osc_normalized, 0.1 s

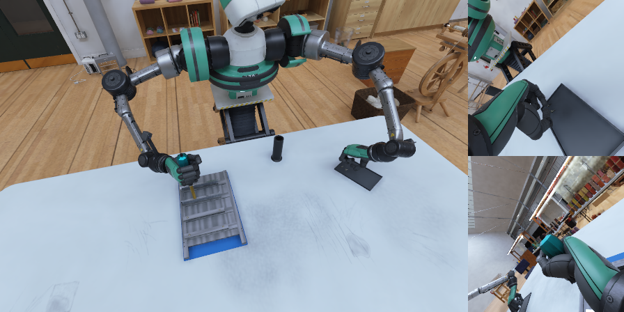R 486 -242 206, 8 99 6, 98 -9 19, 0, tips 37 64 102, 20 36 71, 6 35 71, -9 29 68, -20 28 67. L 487 300 29, -4 -12 -99, 98 20 -7, 0, tips 17 -36 107, 19 -57 108, 6 -44 74, -10 -40 66, -21 -39 60. Base. Camera 958 -240 694, -69 13 -71, 23 97 -5

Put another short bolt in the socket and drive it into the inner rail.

[0.000, 0.000, 0.000, 0.000, 0.000, 0.000, 1.00, 0.000, 0.000, 0.000, 0.000, 0.000, 0.000, 0.000, 0.000, 0.000, 0.000, 0.000, 0.000, 0.000, 0.000, 0.000, 0.000, 0.000, -0.038, 0.000, 0.000, -0.042, 1.00, 0.000, 0.000, 0.000, 0.000, 0.000, 0.000, 0.000, 0.000, 0.000, 0.000, 0.000, 0.000, 0.000, 0.000, 0.000, 0.000, 0.000, 0.000]
